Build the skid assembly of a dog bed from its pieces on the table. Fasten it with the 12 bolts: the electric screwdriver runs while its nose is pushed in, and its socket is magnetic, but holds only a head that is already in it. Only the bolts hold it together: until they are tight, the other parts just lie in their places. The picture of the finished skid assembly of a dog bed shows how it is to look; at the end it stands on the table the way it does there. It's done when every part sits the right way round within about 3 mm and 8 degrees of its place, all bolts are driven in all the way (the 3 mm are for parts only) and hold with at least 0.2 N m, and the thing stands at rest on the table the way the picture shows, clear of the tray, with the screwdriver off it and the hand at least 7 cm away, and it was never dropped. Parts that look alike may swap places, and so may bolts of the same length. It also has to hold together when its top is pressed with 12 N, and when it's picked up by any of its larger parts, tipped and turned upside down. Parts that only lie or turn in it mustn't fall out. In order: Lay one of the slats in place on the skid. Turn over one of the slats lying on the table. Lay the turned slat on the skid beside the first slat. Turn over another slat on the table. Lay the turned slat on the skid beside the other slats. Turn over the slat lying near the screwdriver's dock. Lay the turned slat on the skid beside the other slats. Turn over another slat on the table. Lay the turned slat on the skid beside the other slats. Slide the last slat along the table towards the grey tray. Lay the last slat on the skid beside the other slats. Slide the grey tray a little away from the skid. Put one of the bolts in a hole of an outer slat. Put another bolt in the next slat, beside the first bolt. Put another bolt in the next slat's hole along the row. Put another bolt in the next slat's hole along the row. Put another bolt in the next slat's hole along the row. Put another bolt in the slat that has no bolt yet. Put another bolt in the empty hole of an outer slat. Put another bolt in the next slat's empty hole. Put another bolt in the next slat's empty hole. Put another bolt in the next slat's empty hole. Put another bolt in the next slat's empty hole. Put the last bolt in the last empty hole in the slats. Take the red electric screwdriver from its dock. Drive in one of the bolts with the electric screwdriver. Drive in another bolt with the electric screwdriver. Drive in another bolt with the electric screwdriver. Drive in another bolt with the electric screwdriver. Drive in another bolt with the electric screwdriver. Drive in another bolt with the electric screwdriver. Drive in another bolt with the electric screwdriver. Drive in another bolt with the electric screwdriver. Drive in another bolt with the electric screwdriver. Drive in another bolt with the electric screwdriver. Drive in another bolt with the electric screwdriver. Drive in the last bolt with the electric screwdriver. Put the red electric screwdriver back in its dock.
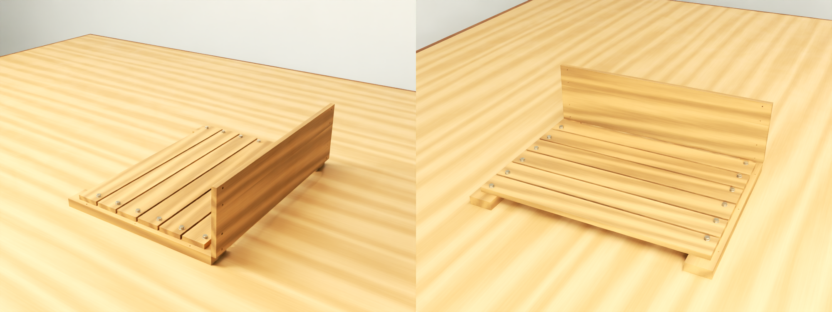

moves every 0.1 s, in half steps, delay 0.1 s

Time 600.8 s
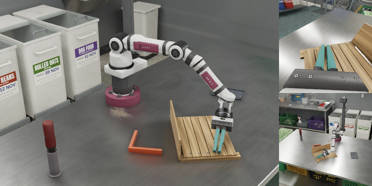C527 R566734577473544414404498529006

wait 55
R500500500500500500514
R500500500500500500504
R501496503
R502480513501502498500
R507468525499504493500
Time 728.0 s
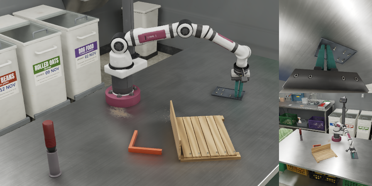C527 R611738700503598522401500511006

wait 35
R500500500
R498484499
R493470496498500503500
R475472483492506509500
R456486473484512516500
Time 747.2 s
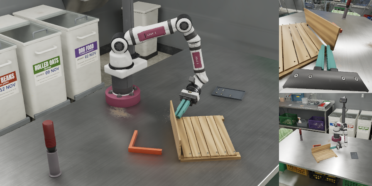C527 R533734644450535421415500553006

R500498500
R505484507
R510470515499502497500
R516474516496508486500
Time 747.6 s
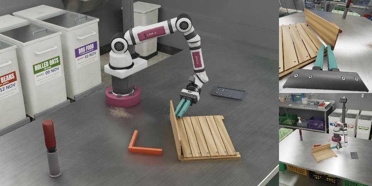C527 R533733644450535421415500553010

R521486516491514474500
R524494514488518468500
R523498513489518466500
R524500511489518466500
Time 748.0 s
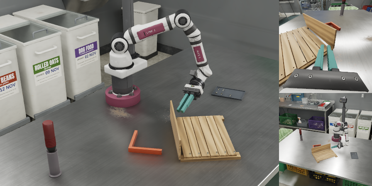C527 R537729647450538422420513558010

R524502514491518467500
R526500515491520467500
R526500515491520467500
R526500515489520466500
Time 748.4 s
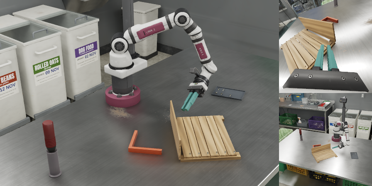C527 R543729650449546427437538567010

R527500518489520466500
R528500520491520467500
R529500521491520467500
R529502521491520467500
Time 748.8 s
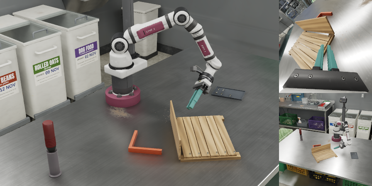C527 R549729654451552430459556572010

R528502523493520468500
R529500526494520467500
R533500528494522467500
R533500530493522468500
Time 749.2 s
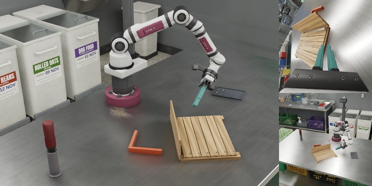C527 R556729659454559434484568572010

R531500531494522469500
R531500531494522469500
R532500532495524468500
R532502532495526468500
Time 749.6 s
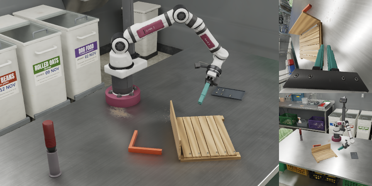C527 R563729665458566438512572569010

R532500532496526470500
R530500533496526470500
R531500531496526470500
R531500531498526471500
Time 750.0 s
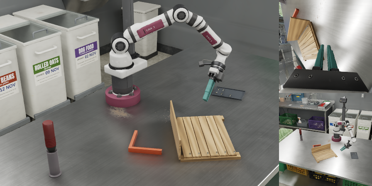C527 R570729672462573443540569561010

R531500531500528472500
R532500529500528472500
R531500527500528472500
R531500527499530474500
